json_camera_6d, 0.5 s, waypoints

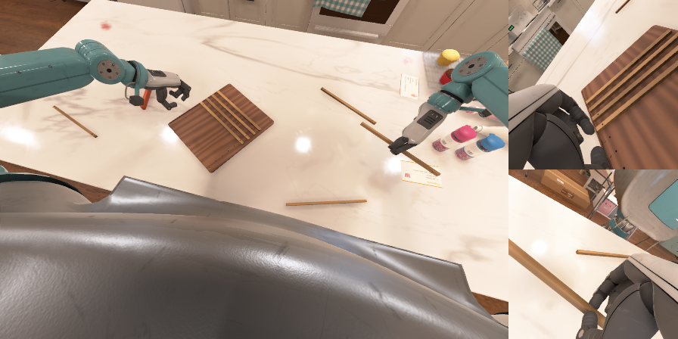R 437 -66 531, 1 37 93, -74 63 -24, 0, tips 18 35 106, 19 54 108, 6 43 69. L -253 -224 577, 0 36 93, -69 67 -26, 9, tips 17 -29 106, 18 -64 107, 7 -43 74. Base. Head 15 69. Camera 548, 0 -36 -93
{"right": {"position": [0.437, -0.066, 0.531], "rotation": [0.676, 0.684, -0.274, -0.737, 0.630, -0.244], "gripper": 0.000, "thumb": [0.018, 0.035, 0.106], "index": [0.019, 0.054, 0.108], "middle": [0.006, 0.043, 0.069]}, "left": {"position": [-0.253, -0.224, 0.577], "rotation": [0.721, 0.647, -0.248, -0.693, 0.672, -0.262], "gripper": 0.009, "thumb": [0.017, -0.029, 0.106], "index": [0.018, -0.064, 0.107], "middle": [0.007, -0.043, 0.074]}, "base": [0.000, 0.000, 0.000], "head": [0.254, 1.200]}

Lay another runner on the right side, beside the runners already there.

{"right": {"position": [0.437, -0.066, 0.531], "rotation": [0.677, 0.684, -0.274, -0.736, 0.631, -0.244], "gripper": 0.000, "thumb": [0.018, 0.038, 0.105], "index": [0.019, 0.052, 0.107], "middle": [0.006, 0.043, 0.069]}, "left": {"position": [-0.253, -0.224, 0.577], "rotation": [0.721, 0.646, -0.248, -0.693, 0.671, -0.264], "gripper": 0.010, "thumb": [0.017, -0.029, 0.106], "index": [0.018, -0.064, 0.108], "middle": [0.007, -0.043, 0.074]}, "base": [0.000, 0.020, 0.000], "head": [0.254, 1.200]}
